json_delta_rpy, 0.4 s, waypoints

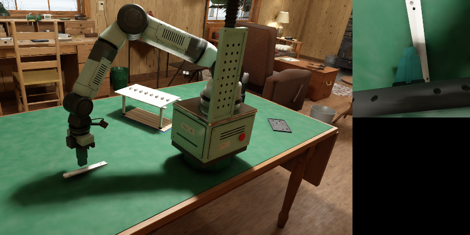R 173 460 801, 0 0 -100, -98 -21 0, 0. Camera -661 738 1392, 69 -58 -42, -61 -79 8

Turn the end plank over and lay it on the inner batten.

{"arm": {"position": {"x": 0.2, "y": 0.4, "z": -7.8}, "rotation": {"roll": -0.2, "pitch": 0.1, "yaw": 0.0}}}
